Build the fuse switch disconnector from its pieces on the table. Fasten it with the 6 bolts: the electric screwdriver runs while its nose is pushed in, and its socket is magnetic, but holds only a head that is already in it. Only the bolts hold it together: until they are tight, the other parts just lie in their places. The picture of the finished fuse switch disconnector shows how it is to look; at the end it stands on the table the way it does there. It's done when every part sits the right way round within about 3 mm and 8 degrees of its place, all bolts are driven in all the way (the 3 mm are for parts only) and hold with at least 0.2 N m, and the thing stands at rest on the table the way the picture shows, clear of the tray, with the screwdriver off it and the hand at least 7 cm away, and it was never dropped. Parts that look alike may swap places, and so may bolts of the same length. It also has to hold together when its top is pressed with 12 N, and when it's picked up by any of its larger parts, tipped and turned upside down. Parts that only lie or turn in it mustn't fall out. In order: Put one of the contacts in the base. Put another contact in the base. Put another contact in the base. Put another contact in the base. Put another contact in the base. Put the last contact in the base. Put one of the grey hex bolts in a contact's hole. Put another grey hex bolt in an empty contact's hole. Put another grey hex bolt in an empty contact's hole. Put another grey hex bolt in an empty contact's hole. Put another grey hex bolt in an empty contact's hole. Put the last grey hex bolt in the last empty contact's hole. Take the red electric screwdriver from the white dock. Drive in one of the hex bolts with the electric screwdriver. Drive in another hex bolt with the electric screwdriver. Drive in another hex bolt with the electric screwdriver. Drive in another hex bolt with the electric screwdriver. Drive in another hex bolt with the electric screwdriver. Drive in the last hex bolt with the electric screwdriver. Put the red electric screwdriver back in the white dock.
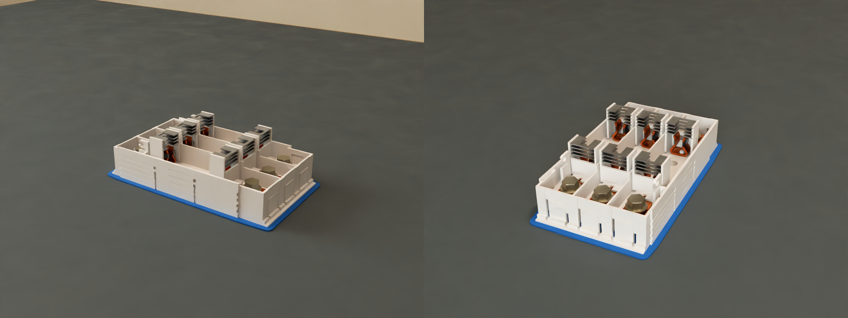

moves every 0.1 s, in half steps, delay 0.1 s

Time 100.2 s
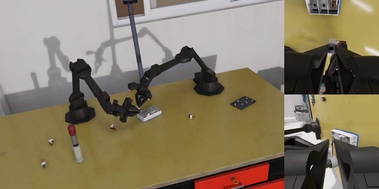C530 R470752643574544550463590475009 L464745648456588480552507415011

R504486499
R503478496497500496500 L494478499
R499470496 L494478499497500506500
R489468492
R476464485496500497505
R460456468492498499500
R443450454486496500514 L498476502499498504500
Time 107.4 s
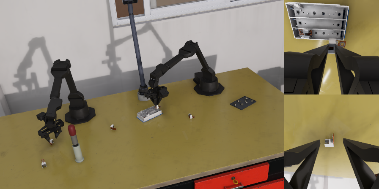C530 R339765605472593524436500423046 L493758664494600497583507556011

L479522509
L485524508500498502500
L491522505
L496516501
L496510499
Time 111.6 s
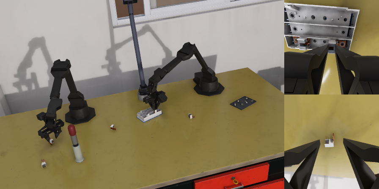C530 R339765605472593524436500423046 L489768666494600497582507557011

L490486497
L490488497
L490490499
L492494499
L492498499
L494500501498500502500
L496500501
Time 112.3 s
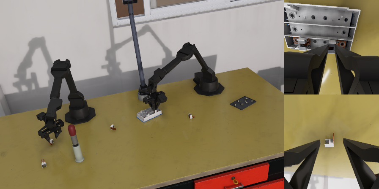C530 R339765605472593524436500423046 L489768666494600497582507557011

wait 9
L496496499
L496496501
hold
L496496503
L496498503
hold
L496498503
L496496503
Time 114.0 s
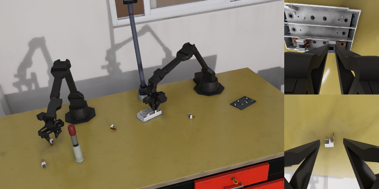C530 R338765605472593524436500423046 L489769666494600497582507558011

hold
hold
L495496505
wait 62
L495496505500502502514
L495496505500502502506
hold
hold
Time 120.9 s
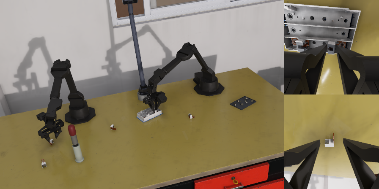C530 R338765605472593524436500423046 L489769667494600497582507557017

R496494497498500502503 L494488499
R496498499 L492472497497500506500
R494506503500500502485 L491454495495500507500
R489516505 L489438492495500509500
R485526506500500502474 L489422491
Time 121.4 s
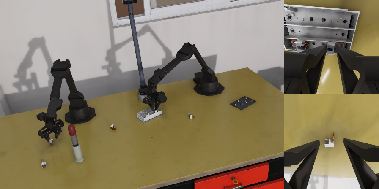C530 R338766606471593524436500423042 L489769667495600497582506557017

R479534509 L489402491
R479536509500502502488 L493396491
R481534510 L493406491
R485526506 L493422491
R489520505 L493440493
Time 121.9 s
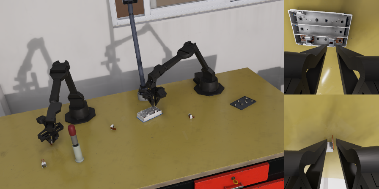C530 R335772607471592525436500423017 L489759667494600497582507557017

R492512503
R494508501
hold
hold
hold
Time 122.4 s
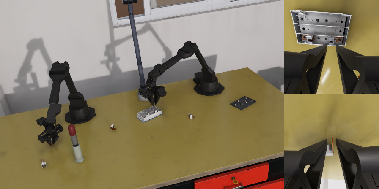C530 R334775608471592525436500423017 L489758667494600497582506557017

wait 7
R496498499500500500483
hold
hold
hold
hold
hold
hold
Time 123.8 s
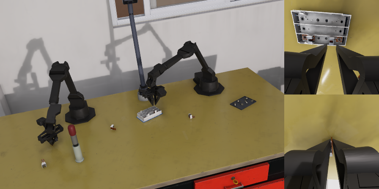C530 R334775608471592525436501423003 L489758667494600497582507557017

R497488496496500501500
R497476490494500501500
R496460487
R498442488
R496426485492500503500
R498422488
R497430490
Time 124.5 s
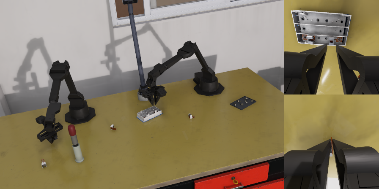C530 R334771608471592526436501423003 L489758667494600497582507557017

R499444490
R499458490
hold
hold
R500478488492500501500
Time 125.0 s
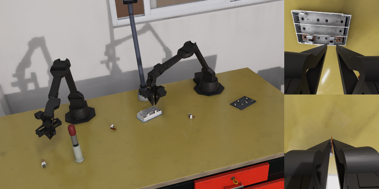C530 R334764608470592525436500423003 L489758667494600497582507557017

hold
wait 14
R504478486492500499500 L493458493493502509500
R514478486492500497500 L489458491493508509500
R543480483491500491500 L483466488491522509500
R577482480490502483500 L478474483491536511500
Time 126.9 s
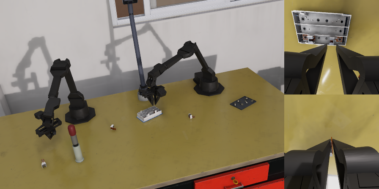C530 R335764608471592525435501424003 L489758666494600497582507556017

R613482481489504474500 L469470478486552512500
R636482481488504468500 L463464475484564512504
R647478487491504464500 L461458471480570512500
R650476491493504461500 L461454471478574513500
R653478502495506461500 L461452471474574513500
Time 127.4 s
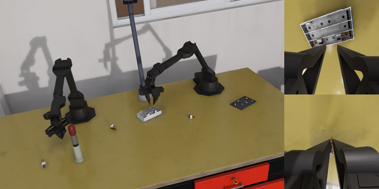C530 R355764606488596523435510425003 L485755664488599493597513521021

R652480508497506459500 L463450471472572512500
R653488516501508462500 L463448471472572510500
R652496524507508463500 L463444471470572510500
R652496528509510463500 L463444473469572508500
R649494530509510463500 L465442473467570508500
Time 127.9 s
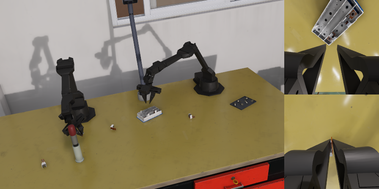C530 R385764609515595526436529429003 L478748659477597487592516464021

R649490534511510463500 L465442473465570505500
R648484538513512463500 L465440473465570505504
R648478544515512464500 L467440475463570505500
R645472549517512464500 L467440475463568505500
R642468555519512464500 L471442478463560503497
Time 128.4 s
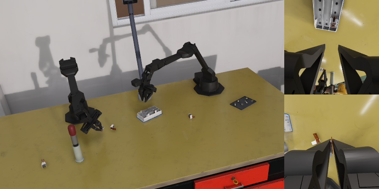C530 R414762616540586531441550436003 L473741655468593480560504420025

R640466559523514465500 L475446479467552504500
R637466562525514465500 L480456483475536505500
R637466566527514465500 L485464488483522504500
R634468572528514467500 L489470491489510505500
R631470576530516468500
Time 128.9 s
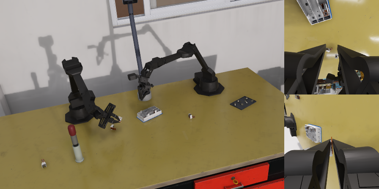C530 R442756628561569539451572450003 L469735653461589476529487405022

R621474574532516472500 L495478493495502505500
R606476566532516474500
R580480549525514481500
R552486531516510488500
hold
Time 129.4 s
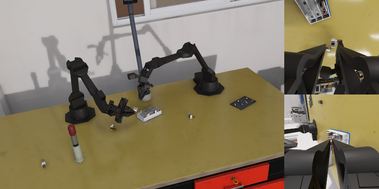C530 R465752642576547545462588471003 L468734652460588475527485405022

R511494506504504497500
hold
hold
R504494501
hold
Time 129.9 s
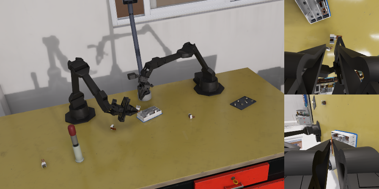C530 R468752644578544545464590475003 L468734652460588475527485405022

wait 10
L499484496497500504500
L499490496
L497498496
L495508493499500504500
L491520491
L487528488
L488532486500498502500
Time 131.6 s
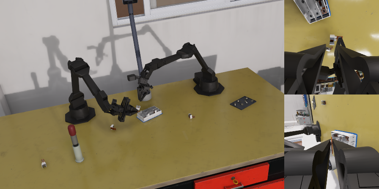C530 R468752644578544545464590475003 L467737651459588475526485405022

L488530486499498504500
L487520488
L487508488499496506500
L489500489
L491492491
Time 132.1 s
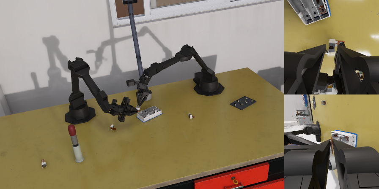C530 R468752644578544545463590475003 L465745650460588476527486405022

L491484491
L491480491
hold
hold
hold
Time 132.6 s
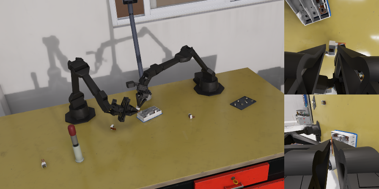C530 R468752644578544545463590475003 L465746649460588476528487405022

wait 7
L495476493495498505477
hold
hold
L495478493497500506500
hold
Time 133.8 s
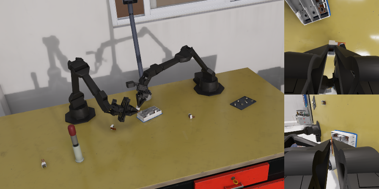C530 R468752644578544545463590475003 L464746649460588475528486405011

hold
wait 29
R504492501498500498514
R504492501498500498507
hold
hold
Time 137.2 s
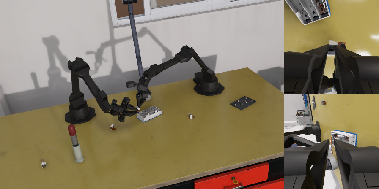C530 R468752644578544544463590475009 L464746649460588476528486405011

R504488501
R502478500497500496500 L497478496
R497470496495500493500 L499478496
R489464492
R474458484495500495503
R453452478
R431444471492502497507 L500478498498500502500
R407442468488502500500 L500480502498502502500
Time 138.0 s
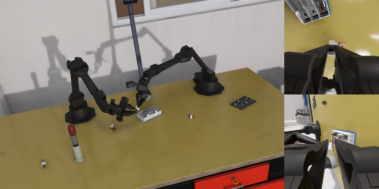C530 R464750642578545545464589474012 L464746649459588475528486405011

R389448473483500504507 L499482508496510497500
R376452480481500508500 L498488516493524489500
R368460489480500512507 L499496524490538481500
R365466496480502514500 L498502532487552474500
R367476501480502517504 L499506538488562470500
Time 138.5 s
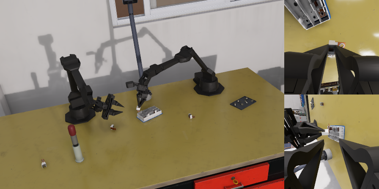C530 R443742637576552540460585466032 L465748651463590478516483403011

R372486495481504522500 L502508543490568468500
R378500478480504526500 L504508545492568469500
R387516451480508532500 L506506543494570471500
R393526427479508536500 L506504543496570471500
R395526412477508537500 L509504541498572471500
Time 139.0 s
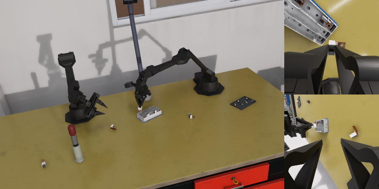C530 R417742634567568531446573458036 L467753660477597488465480408011

R393524405477510537504 L511502540499568474500
R387522407477510539500 L509500536501562478500
R385518410479510540500 L508494529500552482500
R380514414479510538497 L503490521499536490500
R380512416481510536500 L500486512499522496500
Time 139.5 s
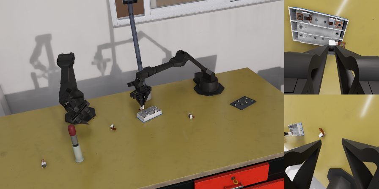C530 R396748618548586517427550453040 L470757668493600496424492435011

R385508410483510534500
R392508403486508532500
R401508394488508529500
R408510389491508525500
R410512387493508523500
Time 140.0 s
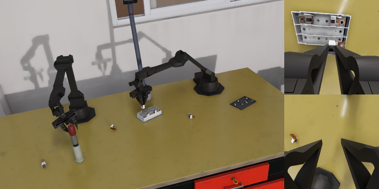C530 R374752601527596507415527454037 L470758669496600497418495443011

R408516387493508523500
R405520391493510523500
R403522394493510521500
R400524400493510521500
R399526408493510521500
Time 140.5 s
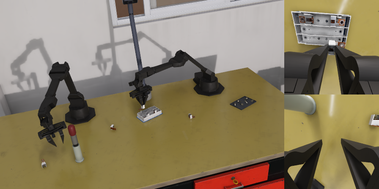C530 R356758580512599504410512459037 L470758669496600497418495443011

R404526419495508522500
R418522433496508518500
R440512452496506514500
R462502469
hold
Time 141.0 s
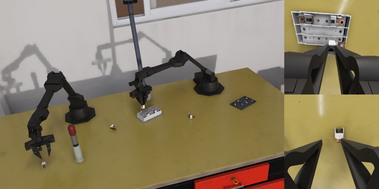C530 R339765566500600502407501463037 L470758669496600497418495443011

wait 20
L496486499
L498492500500500502500
L498494500
L499488496495500505500
L499488494495500507500
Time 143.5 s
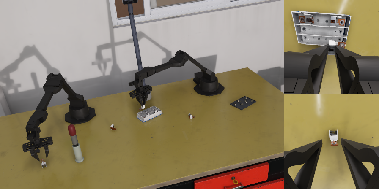C530 R337766564498600502407499464037 L470758669496600497418495443011

L499506494495500505500
L501512494497500504500
L499508494
L499502494
L499498494
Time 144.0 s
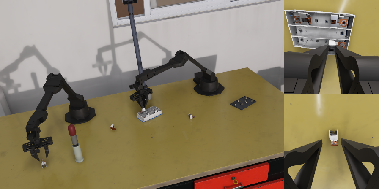C530 R337766564498600502407499464037 L471763669496600497418495443011

hold
hold
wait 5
L498490498
L498490500
L495490505498502502500
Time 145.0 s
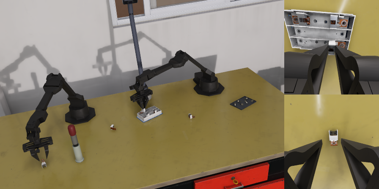C530 R337766564498600502407499464037 L471764669496600497418495443011

L491490511
L488490515
L486492516
L488496513499502504500
L488498513
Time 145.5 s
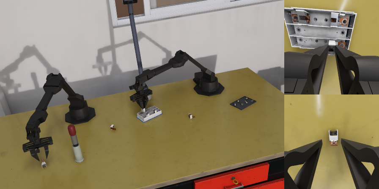C530 R337766564498600502407499464037 L470765670496600496418495443011

L491500511
L493500507500502502500
L496502501500500502500
L499502496
L499498494
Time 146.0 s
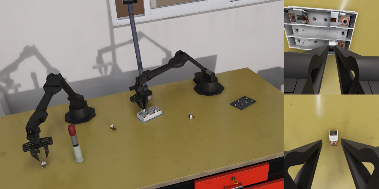C530 R337766564498600502407499464037 L470766670496600496418495443011

L501496494
hold
hold
L499490496
hold
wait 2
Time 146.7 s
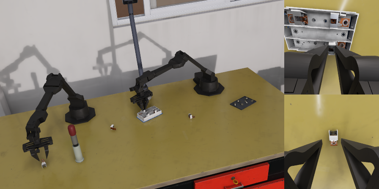C530 R337766564498600502407499464037 L470768669496600496418495443011

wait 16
L496490497
L496492497
L496494497
L496496497
hold
L498496500
L498496500
L498496498500500502500
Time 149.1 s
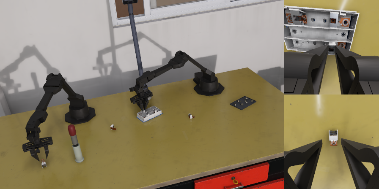C530 R337766564498600502407499464037 L470768670496600496418495443011

hold
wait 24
L498492498500500502514
L498492498500500502506
hold
hold
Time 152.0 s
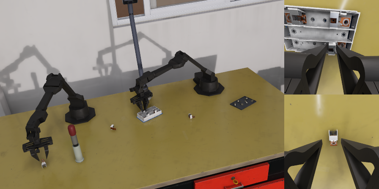C530 R337766564498600502407499464037 L470769670496600496418495443017

R497488496 L496478497499500504500
R496496499 L493458495497500508500
R496506501498502500503 L493440495495500509500
R494516501 L491426493
R492526501498502500494 L491408493
R492536501 L491390493
R492538499 L493388495
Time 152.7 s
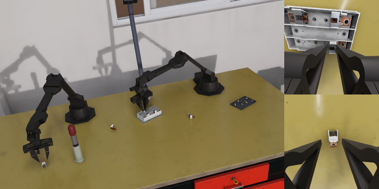C530 R336769565498600502407499464038 L470767670497600497418495443017

R494532499496500499500 L495400495
R494522497 L495418495
R496514497 L493432495
R496506497
R496502497
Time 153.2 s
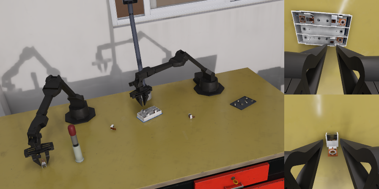C530 R336776565499600501407499464034 L471758670496600497418495442017

hold
hold
hold
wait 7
R496494497498502500467
hold
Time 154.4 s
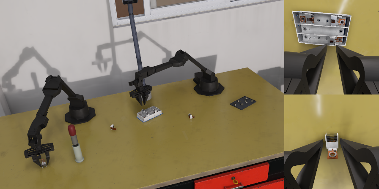C530 R336777565499600501407499464034 L470757670496600497418495442017

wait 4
R495484493496500501500
R493464489492500503500
R494444485490500503500
R494424485
R494406485
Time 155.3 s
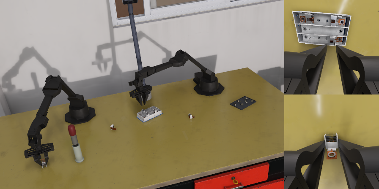C530 R336777565499600501407499464021 L470757670496600497418495442017

R494396485
R496404487
R495420489
R495436489
hold
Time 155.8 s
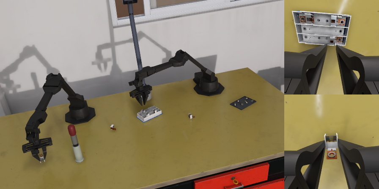C530 R336767565499600501407499464021 L470757670496600497418495442017

R495452489
hold
hold
hold
hold
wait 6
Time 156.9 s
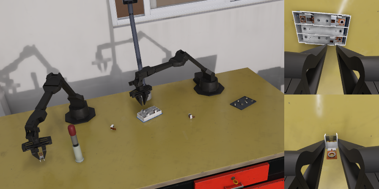C530 R336765565499600501407499464021 L470757670496600497418495442017

L495454495
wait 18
R501460494 L497458496497498510500
R508460499492498503500 L497462496501492510500
R526450514492496501500 L497466494508480515500
R547436528490492501500 L499468490516466520500
R568420547488488500500 L500470484523452525500
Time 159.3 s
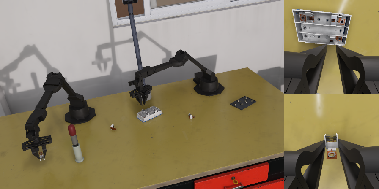C530 R336764566498600501407499464021 L470757670494600498421495440017

R580410563486484498500 L501466478531440528504
R587412578486484498500 L499458474534434531500
R585418588486482498500 L498454471538430531500
R580428597486484498500 L496450471538430531500
R577438605488482498500 L494446469539432529500
